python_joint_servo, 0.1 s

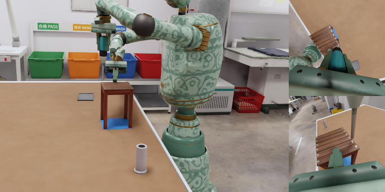R joints 83 29 -97 112 -126 25 7, 427 90 214, 15 86 -49, 99 -17 0, 0. L joints 109 28 -80 91 -127 132 71, 490 120 375, 0 -1 -100, 80 -60 0, 34. Torso joints 323. Base. Camera 620 1620 588, -21 -94 -28, -98 21 5
right.servo_j([1.449, 0.510, -1.701, 1.958, -2.192, 0.437, 0.125])
right.gripper.move(0.000)
left.servo_j([1.900, 0.487, -1.398, 1.594, -2.220, 2.300, 1.232])
left.gripper.move(0.034)
torso.move(0.323)
base.move(0.000, 0.000, 0.000)

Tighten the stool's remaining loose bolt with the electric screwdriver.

right.servo_j([1.450, 0.508, -1.705, 1.956, -2.189, 0.439, 0.123])
left.servo_j([1.903, 0.486, -1.398, 1.591, -2.219, 2.302, 1.228])
left.gripper.move(0.000)
